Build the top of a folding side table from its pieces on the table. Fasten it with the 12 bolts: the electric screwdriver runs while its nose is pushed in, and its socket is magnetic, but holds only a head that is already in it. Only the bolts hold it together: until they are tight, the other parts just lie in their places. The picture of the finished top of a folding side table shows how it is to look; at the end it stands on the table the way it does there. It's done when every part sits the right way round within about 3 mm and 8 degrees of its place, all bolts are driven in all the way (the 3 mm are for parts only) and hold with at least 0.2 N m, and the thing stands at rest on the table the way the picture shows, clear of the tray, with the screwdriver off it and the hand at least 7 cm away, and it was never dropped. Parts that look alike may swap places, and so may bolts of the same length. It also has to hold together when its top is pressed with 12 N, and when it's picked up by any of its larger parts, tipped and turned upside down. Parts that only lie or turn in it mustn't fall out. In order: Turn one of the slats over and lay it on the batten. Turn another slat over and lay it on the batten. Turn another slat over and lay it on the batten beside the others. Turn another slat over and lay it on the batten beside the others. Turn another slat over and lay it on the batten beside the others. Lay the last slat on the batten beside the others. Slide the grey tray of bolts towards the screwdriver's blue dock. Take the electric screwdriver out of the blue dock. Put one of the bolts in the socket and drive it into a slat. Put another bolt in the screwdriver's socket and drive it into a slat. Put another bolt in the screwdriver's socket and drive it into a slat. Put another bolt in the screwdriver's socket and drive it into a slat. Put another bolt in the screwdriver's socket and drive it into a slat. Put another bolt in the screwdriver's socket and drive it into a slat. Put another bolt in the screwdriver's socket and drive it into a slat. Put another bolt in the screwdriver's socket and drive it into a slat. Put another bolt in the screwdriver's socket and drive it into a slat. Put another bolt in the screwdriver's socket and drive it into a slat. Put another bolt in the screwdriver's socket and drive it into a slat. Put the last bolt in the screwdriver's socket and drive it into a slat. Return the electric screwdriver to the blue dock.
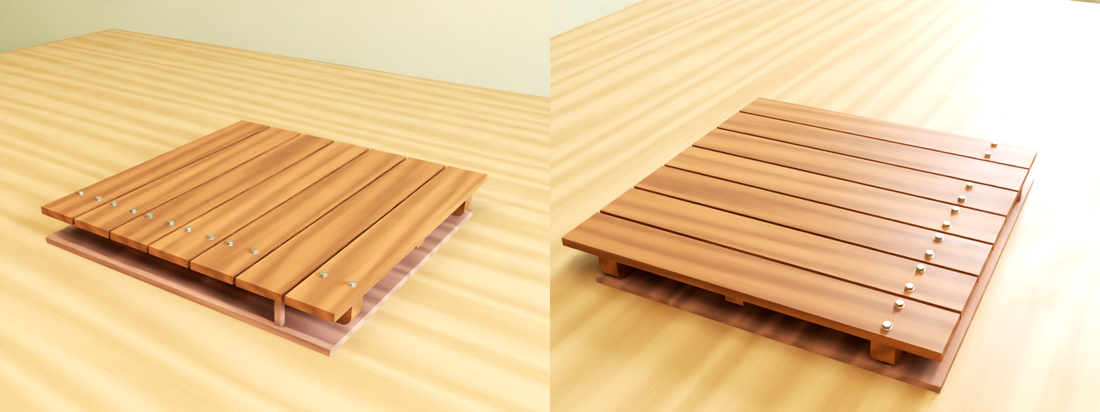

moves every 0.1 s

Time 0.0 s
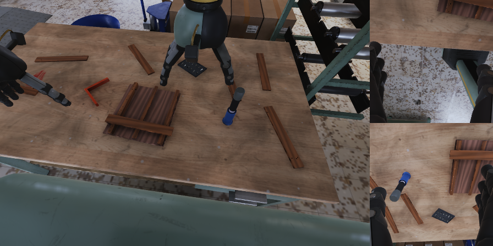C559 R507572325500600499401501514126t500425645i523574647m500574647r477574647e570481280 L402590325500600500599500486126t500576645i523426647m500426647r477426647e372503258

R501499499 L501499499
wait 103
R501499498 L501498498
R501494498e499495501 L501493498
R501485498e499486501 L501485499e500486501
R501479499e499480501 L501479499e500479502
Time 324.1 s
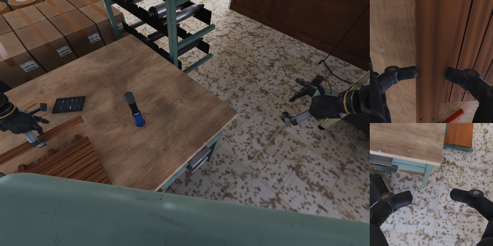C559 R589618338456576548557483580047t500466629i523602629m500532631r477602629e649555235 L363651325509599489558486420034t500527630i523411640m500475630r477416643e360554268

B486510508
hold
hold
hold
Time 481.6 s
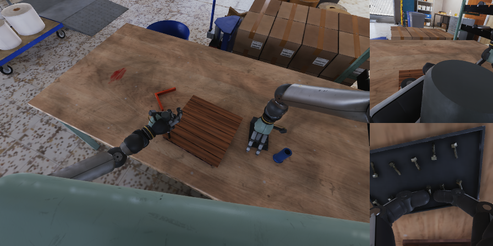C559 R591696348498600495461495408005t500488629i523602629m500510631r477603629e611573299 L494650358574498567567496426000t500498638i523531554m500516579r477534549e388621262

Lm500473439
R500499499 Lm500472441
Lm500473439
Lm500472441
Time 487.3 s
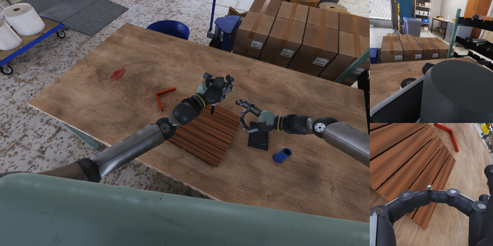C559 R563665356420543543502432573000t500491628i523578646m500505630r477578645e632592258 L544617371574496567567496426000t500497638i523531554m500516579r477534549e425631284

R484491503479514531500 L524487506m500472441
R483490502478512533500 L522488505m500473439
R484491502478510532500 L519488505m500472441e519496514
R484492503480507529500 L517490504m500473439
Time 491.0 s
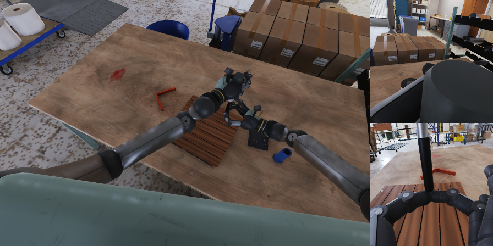C559 R547658362413503550550500587000t500491629i523578646m500505630r477578645e618612257 L560617375576497565565496424000t500497638i523531554m500516579r477534549e439630290

L498499501m501473439
L496499501m500472441
L496499499m501473439
Lm500472441
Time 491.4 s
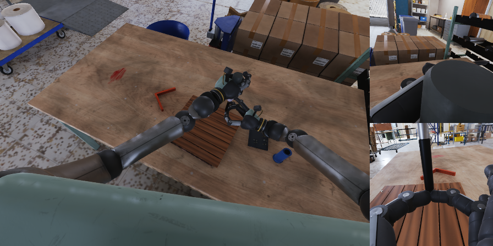C559 R547658362413503550550500587000t500491629i523578646m500505630r477578645e618612257 L560617376576497565565496424000t500497638i523531554m500516579r477534549e439630290

L500498497m501473439
L501498498m500472441
L501499499m501473439
L500500500m500472441
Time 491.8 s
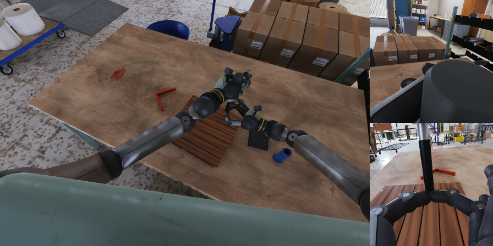C559 R547658362413503550550500587000t500491629i523578646m500505630r477578645e618612257 L560617375576497565565496424000t500497638i523531554m500516579r477534549e439630290

L499500500t500484492m501473439
Lm500472441
Lm501473439
Lm500472441
Lm501473439
Lm500472441
Lm501473439
Lm500472441
Rm500497499 Lm501473439
Rt500504497i500502499r500501499 Lm500472441
Ri500504498m500498500r500503498 Lm501473439
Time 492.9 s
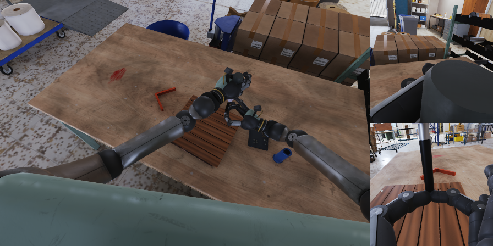C559 R547658362413503550550500587000t500491629i523578645m500505631r477578645e618612257 L560617376576498565565496424000t500497638i523531554m500516579r477534549e439630290

Rt500503498i500506497r500505497 Lm500472441
Ri500506497r500506497 Lm501473439
Ri500506497r500506497 Lm500472441
Ri500505497m500497498r500505497 Lm501473439
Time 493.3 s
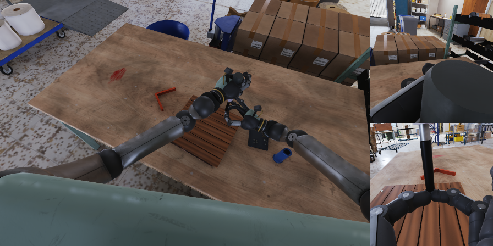C559 R547658362413503550550500587000t500491628i523584642m500506632r477584642e618612257 L560617376576497565565496424000t500497638i523531554m500516579r477534549e439630290

Ri500504497r500504498 Lm500472441
Ri500503498r500503498 L498497498m501473439
Rt500502499i500503498r500503499 L498495498m501472441
Rr500502499 L498491498m501473439
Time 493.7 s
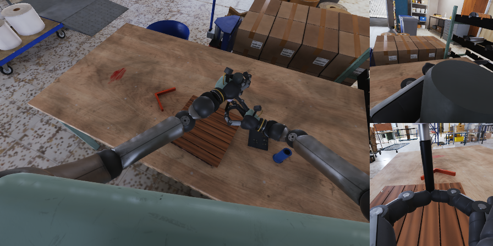C559 R547658362413503550550500587000t500491628i523588640m500506631r477589639e618612257 L560617375576497565565497424000t500497638i523531554m500516579r477534549e439630290

R499500499 L498488498m501472441
Ri500501499r500501499 L499486499m501473439e500497506
Rr500501499 L499486499m501472441
Rt500501500m500497498 L498490499m501473439
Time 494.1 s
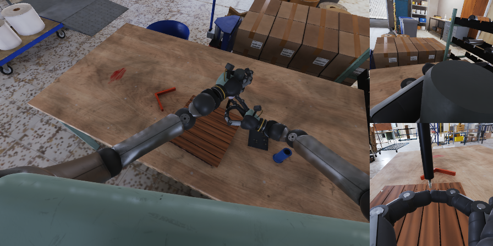C559 R547658362413503550550500587000t500492628i523590639m500504631r477590639e618612257 L560612375576496565565496424000t500497638i523531554m500516579r477534549e439630292

Rt500501500i500501500 L498495499m501472441
Ri500501500 Lm501473439
L499498499m501472441
Lm501473439
Lm501472441
Lm501473439
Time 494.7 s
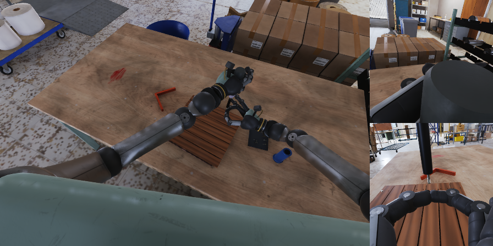C559 R547658362413503550550500587000t500492628i523591638m500504630r477591638e618612257 L560611375576496565565496424000t500497638i523531554m500516579r477534549e439629292

Lm501472441
Lm501473439
Lm501472441
Lm501473439
Lm501472441
Lm501473439
Lm501472441
Lm501473439
Lm501472441
Lm501473439
Lm501472441
Lm501473439
Lm501472441
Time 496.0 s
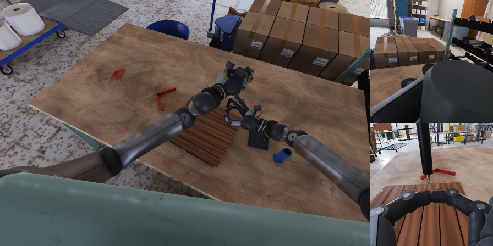C559 R547658362413503550550500587000t500492628i523591638m500504630r477591638e618612257 L560611375576496565565496424000t500497638i523531554m500516579r477534549e439629292

Lm501473439
Lm501472441
Lm501473439
Lm501472441
Lm501473439
Lm501472441
Lm501473439
R502499497 L497496499m501472441
R507499494 L494495498m501473439
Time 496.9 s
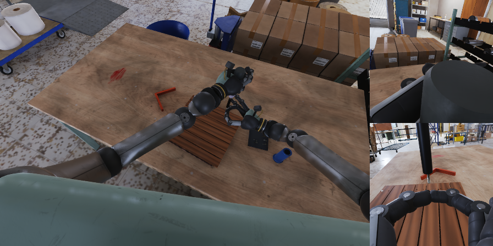C559 R547658362413503550550500587000t500492628i523591638m500504630r477591638e619612257 L559610375576496565565496424000t500497638i523531554m500516579r477534549e439629292

R516499490502500497500t500501500i500503498m500499499r500503498 L484500496m501472441
R523499486504499494500t500500501i500508494m500501500r500508494 L473507493m501473439
R523500487512497484500t500496501i500511492m500506500r500511492 L463513491m501472441e467502488
R517502490520495474500i500509493r500509493 L457516491500499500500m501473439
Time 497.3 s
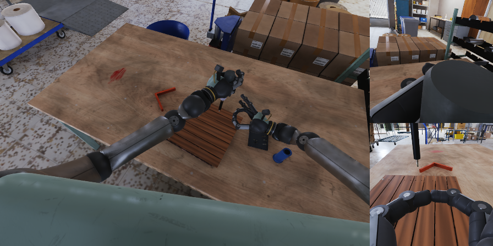C559 R556659357413509549547486587000t500491629i523597634m500506631r477597634e624606253 L549614373576497565565496424000t500497638i523531554m500516579r477534549e429631288

R513504493523492469500 L454519490m501472441e460499483
R511505494523490468500i500502498 L453520490m501473439
R511505495523487469500r500502498e513471512 L453519490m501472441
R511505495523485469500r500502498 L454519489m501473439
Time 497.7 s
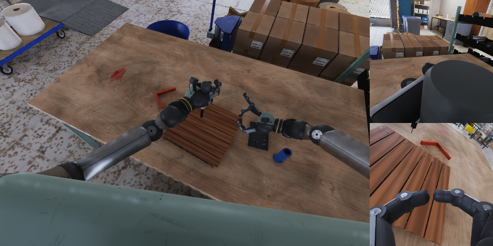C559 R562662354416533544517441579004t500488629i523601631m500510630r477601631e632594256 L529623369575496566566496425000t500497638i523531554m500516579r477534549e411629279

R511504495522483470500i500503498 L455519488m501472441
R512505494522481470500 L453520489m501473439e464488481
R511504495520479471500i500502498 L455518490499499500500m501472441
R511505495519477472500r500503497 L458517491m501473439
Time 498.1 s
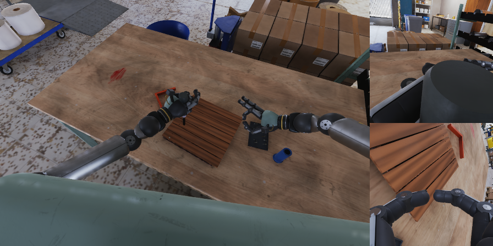C559 R567665352425556536467422553004t500488629i523602629m500510630r477601631e635585260 L510631365575497566566496425000t500497638i523531554m500516579r477534549e396624270

R510505495518474473500 L464517492m501472441e477487487
R510505495517473474500 L470518493m501473439
R510505495515472475500 L483518495m501472441
R511505495514470476500 L493517498m501473439
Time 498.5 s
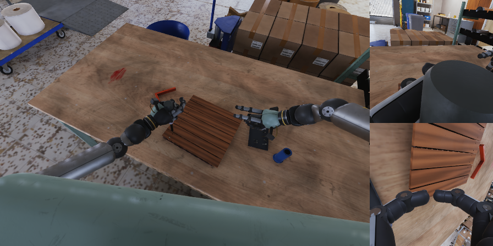C559 R572667351437572528429432517004t500488629i523602629m500510630r477601631e635578266 L498638362575497567566495425000t500497638i523531554m500516579r477534549e388620265

R511505495513468477500 L499513499m501472441
R511506495511467478500e492485524 L500509499t500484491m501473439
R510506495509466480500 L500505499m501472441
R509505495507465481500 L499502499m501473439
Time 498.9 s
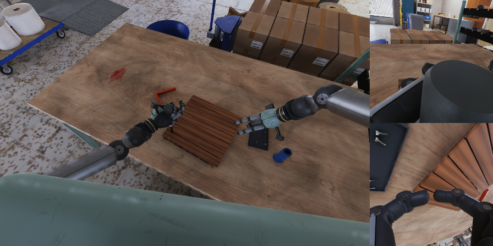C559 R578671348456588514415464461004t500488629i523602629m500510630r477601631e633572274 L497644362574496567567495425000t500497637i523531554m500516579r477534549e390622264

R510506495506464481500 L499501499t500485492m501472441
R510506495504464482500 L500501499m501473439
R510506495502463484500 L501501500m501472441
R510506495500462485500 L502500501m501473439
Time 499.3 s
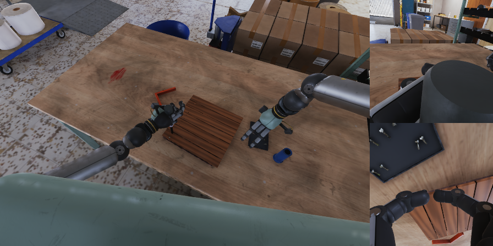C559 R583674346476597502443487419004t500488629i523602629m500510630r477601631e627567285 L497645362574497567567495426000t500496637i523531554m500516578r477534549e390622264

R510507495498462486500e475489530 L499499500m501472441
R509507495496465488500 L496498498t500486493m501473439
R507513496496472491500 L498498497m501472441
R504522497497480494500 L503499496m501473439
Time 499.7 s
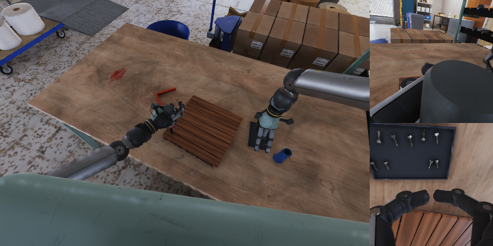C559 R588679344495599490489489401004t500488629i523602629m500510630r477601631e617565296 L497645362574496567567495426000t500496637i523531554m500516579r477534549e390622264

R503524497498490497500 L503499499m501472441
R501520498500497499500 L500499502t500486494m501473439
R500514498 L498498500i499459467m501472441
R500508499 L498498496i499459467m501473439r501454470
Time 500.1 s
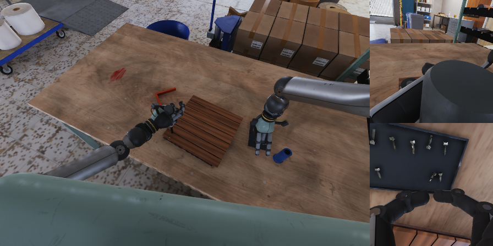C559 R588688343499599488498488401004t500488629i523602629m500510630r477601631e612570298 L497645362574497567566495425000t500497637i523531554m500516579r477534549e390622264

R500504499 L500498497i499459467m501472441r501454470
L503499500i499459467m501473439r501454470
Li499459467m501472441r501454470
L500500500i499459467m501473439r501454470
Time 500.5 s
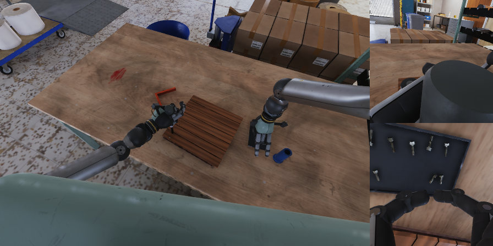C559 R589689343499599488498488401004t500488629i523602629m500510630r477601631e612571299 L498645362574497567567496425000t500497638i523531554m500516578r477534549e391622264

Li499459467m501472441r501454470
L499499499i499459467m501473439r501454470
Li499459467m501472441r501454470
Li499459467m501473439r501454470
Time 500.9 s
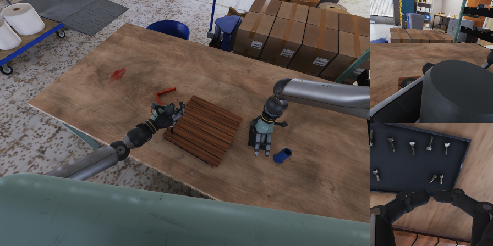C559 R589689343499599488498488401004t500488629i523602629m500510630r477601631e612571299 L497646362574497567567495425000t500497638i523531554m500516579r477534549e391622264

Li499459467m501472441r501454470
Li499459467m501473439r501454470
Li499459467m501472441r501454470
Li499459467m501473439r501454470
Li499459467m501472441r501454470
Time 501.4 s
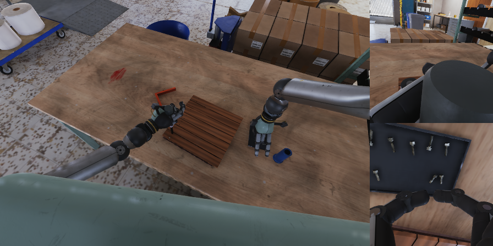C559 R589689343499599488498488401004t500488629i523602629m500510630r477601631e612571299 L497646362574497567567495425000t500497638i523531554m500516579r477534549e391622264

Li499459467m501473439r501454470
Li499459467m501472441r501454470
Li499459467m501473439r501454470
Lt500485492i499459467m501472441r501454470
Li499459467m501473439r501454470
Li499459467m501472441r501454470
Li499459467m501473439r501454470
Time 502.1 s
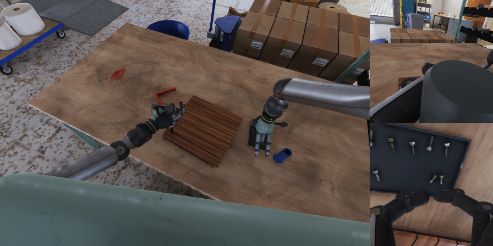C559 R589689343499599488498488401004t500488629i523602629m500510630r477601631e612571299 L497646362574497567567495425000t500497637i523531554m500516579r477534549e391622264

Li499459467m501472441r501454470
Li499459467m501473439r501454470
Li499459467m501472441r501454470
Li499459467m501473439r501454470
Li499459467m501472441r501454470
L500499499i499459467m501473439r501454470
L500502499i499459467m501472441r501454470
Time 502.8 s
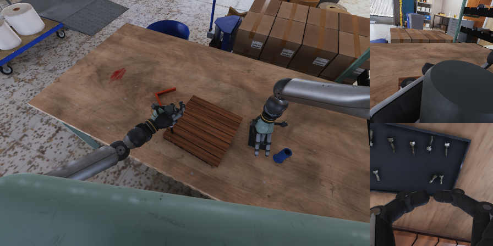C559 R589689343499599488498488401004t500488629i523602629m500510630r477601631e612571299 L497646362574497567567495425000t500497637i523531554m500516579r477534549e391622264

L499506498i499459467m501473439r501454470
L499508498i499459467m501472441r501454470
L500509499t500486493i499459467m501473439r501454470
L501510499i499459467m501472441r501454470
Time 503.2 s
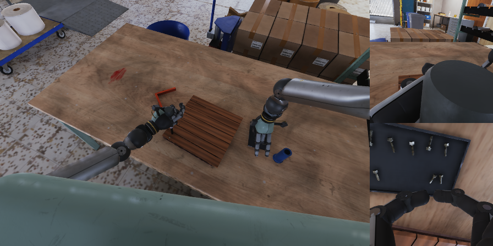C559 R589689344499599488498488401004t500488629i523602629m500510630r477601631e612571299 L497648363574497567567495426000t500497637i523531554m500516578r477534549e392623264

L501507500500500500500i499459467m501473439r501454470
L500505499i499459467m501472441r501454470
Li499459467m501473439r501454470
Li499459467m501472441r501454470
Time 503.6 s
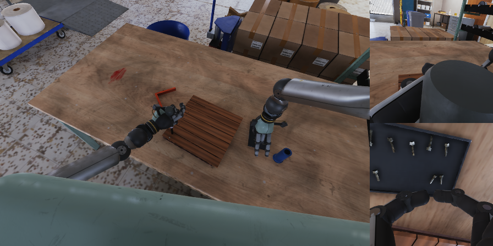C559 R588690344499599488498488401004t500488629i523602629m500510630r477601631e612571299 L498649363574498567567495426000t500497637i523531554m500516579r477534549e392623264

Li499459467m501473439r501454470
Li499459467m501472441r501454470
Lt500486494i499459467m501473439r501454470
Li499459467m501472441r501454470
